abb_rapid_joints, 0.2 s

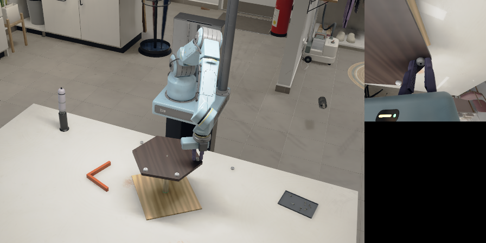R joints -39 46 -17 87 1 58 -30, 572 273 219, 0 0 -100, -50 87 0, 18. Torso joints 586. Base. Camera 1853 623 1266, -79 -27 -56, -36 93 6
MoveAbsJ [-38.7,45.8,-17.2,87.2,0.6,57.6,-29.6], vmax, fine, tool0;
g_MoveTo 17.6;
Set_torso [586.1];
Set_base [0.0,0.0,0.0];

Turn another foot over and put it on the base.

MoveAbsJ [-38.7,46.3,-17.1,87.3,0.9,56.9,-29.4], vmax, fine, tool0;
g_MoveTo 14.1;
